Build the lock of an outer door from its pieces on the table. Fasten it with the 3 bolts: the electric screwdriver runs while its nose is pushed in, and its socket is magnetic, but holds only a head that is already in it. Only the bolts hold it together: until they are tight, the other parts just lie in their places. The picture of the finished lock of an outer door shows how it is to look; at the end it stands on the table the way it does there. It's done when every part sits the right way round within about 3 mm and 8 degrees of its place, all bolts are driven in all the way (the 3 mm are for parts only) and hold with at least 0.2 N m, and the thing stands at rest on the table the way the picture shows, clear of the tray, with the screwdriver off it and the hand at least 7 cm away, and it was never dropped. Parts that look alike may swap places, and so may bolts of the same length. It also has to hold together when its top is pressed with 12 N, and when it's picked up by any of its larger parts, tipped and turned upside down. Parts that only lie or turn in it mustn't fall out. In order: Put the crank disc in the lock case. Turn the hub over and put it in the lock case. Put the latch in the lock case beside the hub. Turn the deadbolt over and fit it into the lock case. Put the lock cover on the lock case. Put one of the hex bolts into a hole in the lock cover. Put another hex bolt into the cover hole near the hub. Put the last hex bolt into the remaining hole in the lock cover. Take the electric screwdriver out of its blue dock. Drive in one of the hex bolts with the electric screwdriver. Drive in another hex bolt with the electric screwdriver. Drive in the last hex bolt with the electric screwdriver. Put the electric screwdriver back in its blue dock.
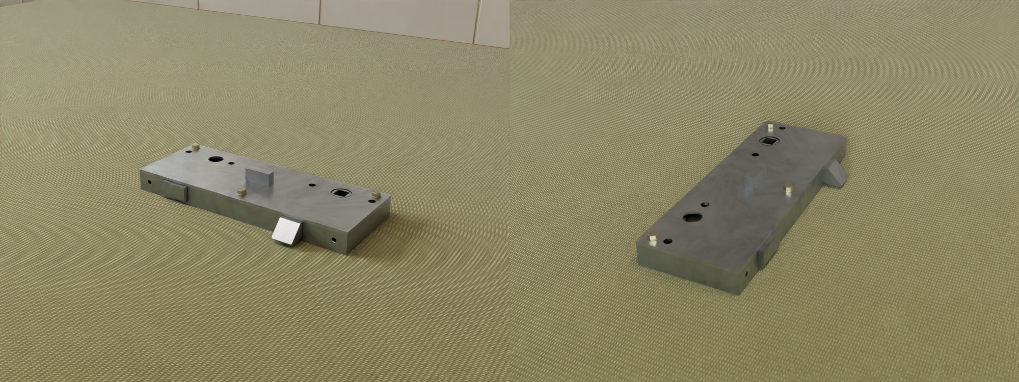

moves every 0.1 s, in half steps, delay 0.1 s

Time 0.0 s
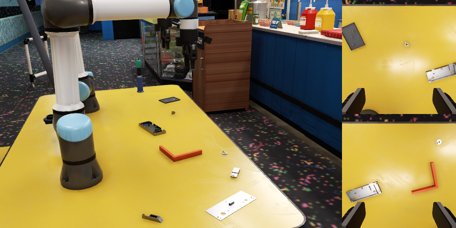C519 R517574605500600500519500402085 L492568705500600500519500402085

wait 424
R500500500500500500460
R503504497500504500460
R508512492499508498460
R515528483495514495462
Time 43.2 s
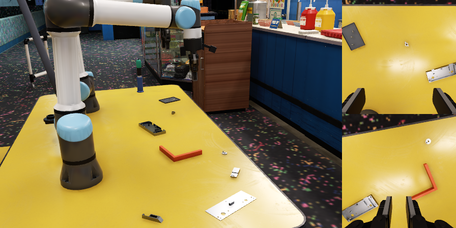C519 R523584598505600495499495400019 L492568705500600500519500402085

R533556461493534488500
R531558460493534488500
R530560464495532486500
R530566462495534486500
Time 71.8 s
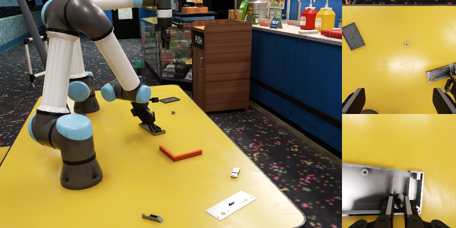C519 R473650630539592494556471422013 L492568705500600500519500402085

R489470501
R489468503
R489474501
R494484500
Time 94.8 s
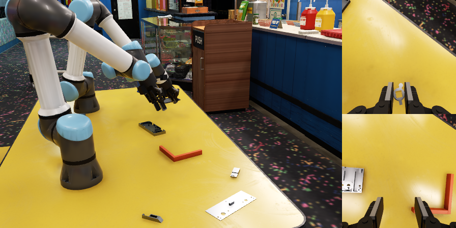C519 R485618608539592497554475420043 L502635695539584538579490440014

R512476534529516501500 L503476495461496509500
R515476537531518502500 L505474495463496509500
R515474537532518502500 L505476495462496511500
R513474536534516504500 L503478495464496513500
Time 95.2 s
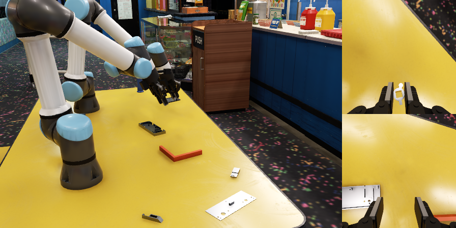C519 R488613616539591512543494410043 L503630693532594514582480447014

R513474536534516504500 L503478495464496513500
R511476538533518506500 L504476493464496513500
R511476538533516508500 L504476493464496513500
R513474536533516508500 L504478493466496514500
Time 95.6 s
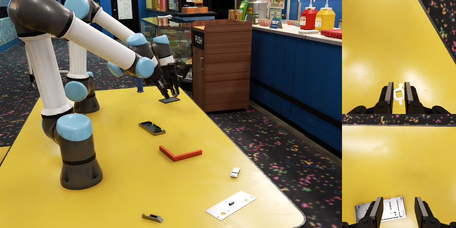C519 R491607624537588530530519406043 L504625692523597489586475456014

R515476537532516510500 L503480495465496516500
R517478539532514512500 L503478495466496518500
R517480539532514512500 L503480495466496518500
R514482534532514512500 L503480495466496518500
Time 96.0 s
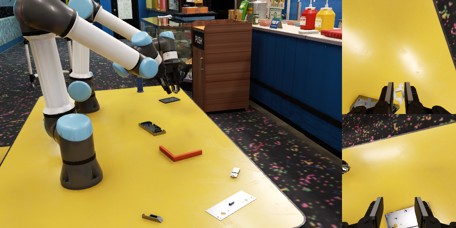C519 R494602633535582546516543411043 L504620690512593465590475465014

R514486534531514514500 L503482495466496520500
R515488539533514517500 L503482495466498520500
R515490539532512519500 L503482495468498521500
R513490536531510518500 L503480495467498523500
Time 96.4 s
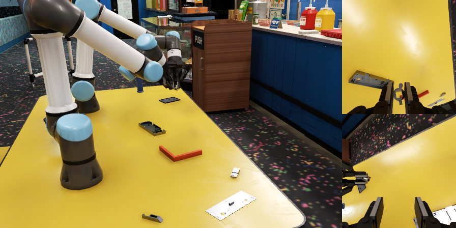C519 R497599641532573560501563423043 L505615689501583444594480473014

R513488536531510518500 L505482495467500523500
R513488538531510518500 L507482496467500523500
R514492541532510520500 L507482496469500525500
R514492541531508522500 L506480493469502525500
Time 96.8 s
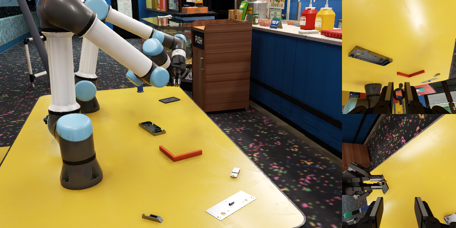C519 R500596649527562573485578439043 L506611688490566426597490478014

R515494539529506524500 L506482493469502525500
R513492536529506524500 L505482495471502526500
R515494539528506521500 L505482497471504526500
R514496541526504519500 L503482497471506524500
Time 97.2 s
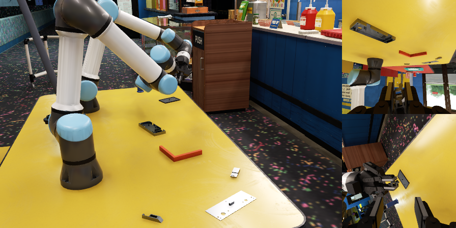C519 R503594657522550584467585458043 L507606687479547414598503478014

R515504547519502515500 L501488496476504521500
R514514551510500509500 L501494496484504515500
R510518544505500503500 L500498498492502508500
R505514530
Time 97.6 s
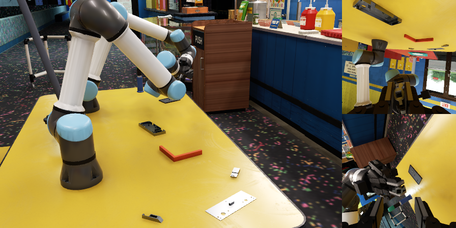C519 R506596668518543589458585467043 L507603686472531409596512475014

R502508517
hold
hold
hold
hold
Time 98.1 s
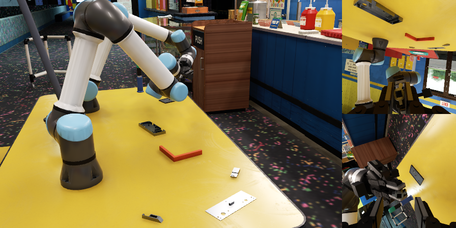C519 R506597671518542589459585468043 L507603686472530409596513475014

hold
hold
L500500500
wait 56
R501502504
R502506509
R502508515
R503510519
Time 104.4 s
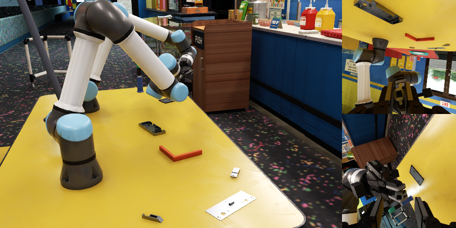C519 R507598672518542589459585468043 L507603686472530409596513475014

R505512522501500502500
R505512522
R505510520
R504506516
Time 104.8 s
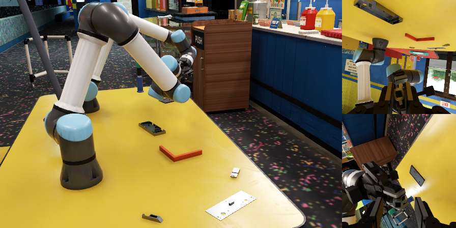C519 R507601677518542589458585469043 L507603686472530409596513475014

R501506511
R500504508
R501502504
R501502502
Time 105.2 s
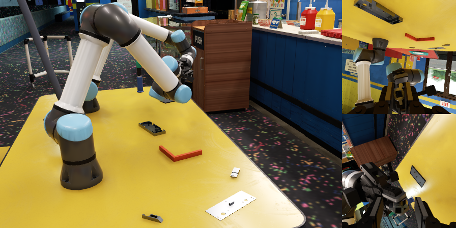C519 R508602679518542589458585469043 L507603686472530409596513475014

hold
R500500500500498500479
hold
hold
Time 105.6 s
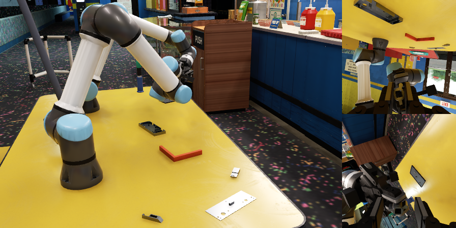C519 R508602679517542589458585468032 L507603686472530409596513475014

hold
hold
R500500502500500500496
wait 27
L500500500500500502515
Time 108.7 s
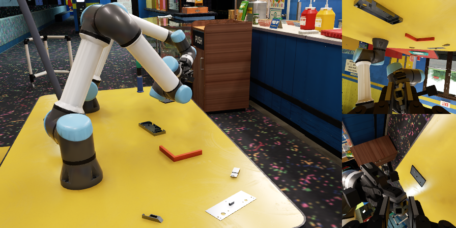C519 R508602679517541589458585469025 L507604686472530409596513475014

hold
hold
hold
L500500500
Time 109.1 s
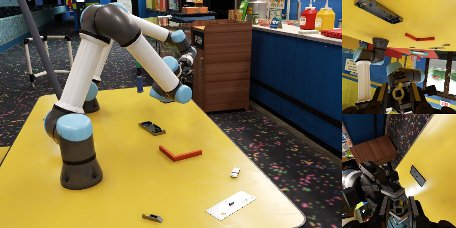C519 R508602679517542589458585468025 L507603686472530409596513475030

L503498505
L505496514
L506492526
R500500498 L509490537
R499496489 L512488542
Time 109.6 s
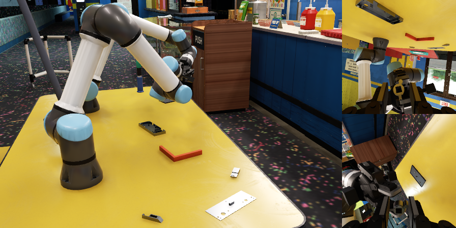C519 R508602679517542589458585468025 L508602689472530409596513475030

R493492480498500500500 L514488543
R484498475488498497500 L510490533
R473510477477494494500 L506494518
R467516477469492492500 L502496507
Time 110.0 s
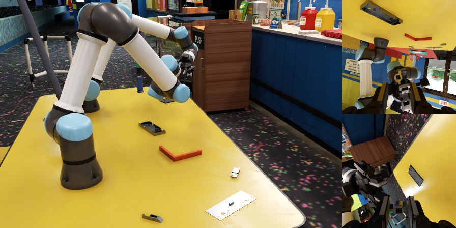C519 R506601676517544588459585466025 L511600698472530409596513475030

R462522478465490491500
R462522478463490493500
R458522477463490493500 L500500500
R458524477463488493500
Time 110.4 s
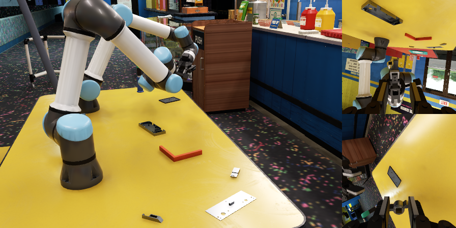C519 R499606671515563576467576444025 L511600699472530409596513475029

R460526478462486495500
R463526476464486495500
R461528476464486495500
R460534478464486497500
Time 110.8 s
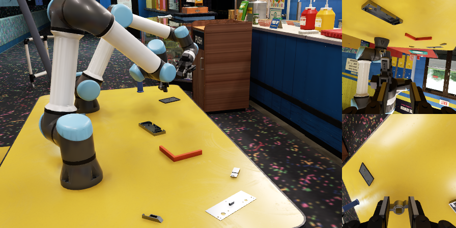C519 R490611666511580559478559423025 L511599699472530409596513475030

R457538481465484499500
R457542481465484499500
R460546480465484499500
R460546478467482502500
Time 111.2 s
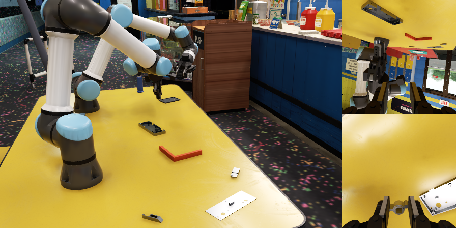C519 R481620661507593537489537408025 L511599699472530409596513475030

R462544480467482502500
R462546480468484502500
R464548480470484503500
R466552481476486504500
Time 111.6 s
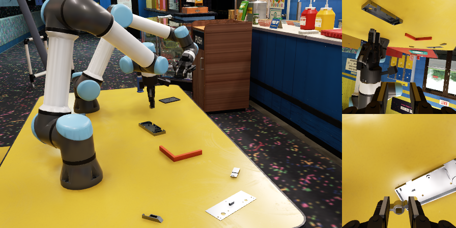C519 R472630657503599514501514401025 L511599699472530409596513475029

R467554483483492504500
R473552485491496502500
R481548487
R487536493
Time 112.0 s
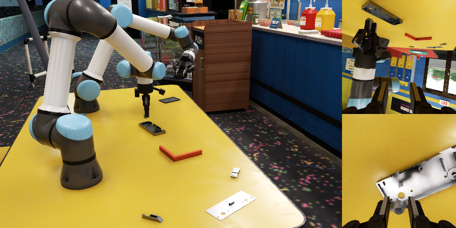C519 R466642653500600500508500400025 L511599699472530409596513475030

R490522498500500500500
R496510499
hold
R500500500
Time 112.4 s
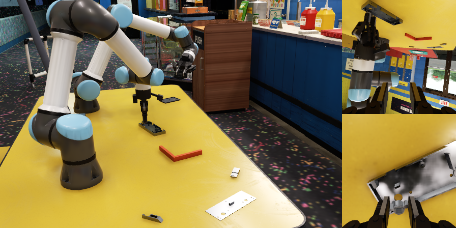C519 R463647652500600500508500400025 L511599699472530409596513475029

hold
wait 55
R502504500
R501510502500500502500
R501512502498502501500
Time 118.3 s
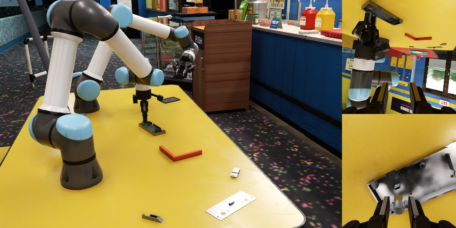C519 R464648652500600500508500400025 L511599699472530409596513475030

R502512500498502501500
R502510500
R500508500
R500506500
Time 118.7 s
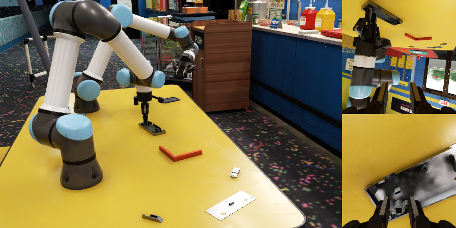C519 R464650652499600499507499400025 L511599699472530409596513475030

R500506500
R500504500
hold
hold
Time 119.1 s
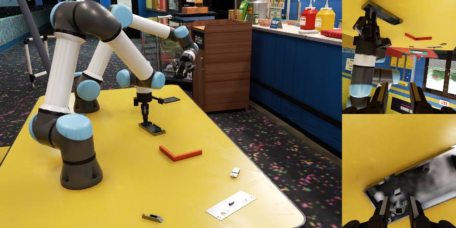C519 R464651652499600499507499400025 L511599699472530409596513475030

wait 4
R500502500500500500515
R500502500500500500503
R500500500
R498502500
R498498500
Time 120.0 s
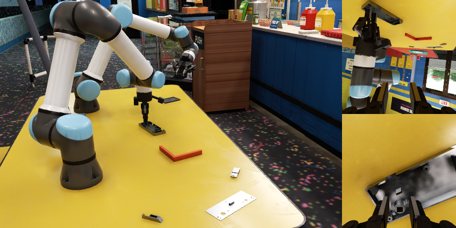C519 R464651652499600499507499400030 L511599699472530409596513475030

R500482500
R500466500
R502464500
R500474500
